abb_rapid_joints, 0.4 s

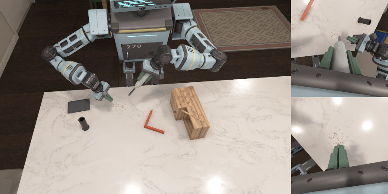R joints 67 68 -61 126 -96 68 -1, 371 -227 108, 1 43 -90, 80 -55 -25, 2. L joints 104 28 -69 118 -89 76 -91, 396 -18 303, 1 -54 -84, 0 -84 54, 32. Torso joints 439. Base. Camera 1159 -60 1166, -60 4 -80, 8 100 -1
T_ROB_R: MoveAbsJ [67.1,67.6,-60.8,126.4,-95.9,67.8,-1.4], vmax, fine, tool0;
T_ROB_R: g_MoveTo 1.7;
T_ROB_L: MoveAbsJ [104.4,28.1,-68.9,118.3,-88.7,76.0,-90.7], vmax, fine, tool0;
T_ROB_L: g_MoveTo 32.4;
Set_torso [439.4];
Set_base [0.0,0.0,0.0];

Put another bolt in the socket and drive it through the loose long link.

T_ROB_R: MoveAbsJ [70.5,59.2,-60.9,124.6,-92.7,64.7,-27.3], vmax, fine, tool0;
T_ROB_R: g_MoveTo 0.0;
T_ROB_L: MoveAbsJ [104.5,28.2,-68.7,118.4,-88.5,76.0,-90.7], vmax, fine, tool0;
T_ROB_L: g_MoveTo 1.2;
Set_base [-0.1,-0.1,0.0];
